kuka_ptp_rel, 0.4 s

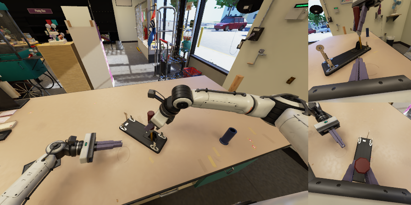R joints 73 45 -79 119 67 -68 28, 472 -78 152, 34 36 -87, 72 -69 0, 30. L joints 25 35 -34 75 -64 69 -90, 469 87 52, 4 -95 -31, -100 -5 2, 2. Torso joints 352. Base. Head -14 40. Camera 152 -21 571, 75 -19 -64, -25 -97 0

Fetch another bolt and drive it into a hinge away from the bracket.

R: GRIP(0.1)
L: PTP_REL {A1 0.18, A2 -5.61, A3 0.25, A4 -4.81, A5 2.59, A6 1.24, A7 -5.49}
L: GRIP(0.0)
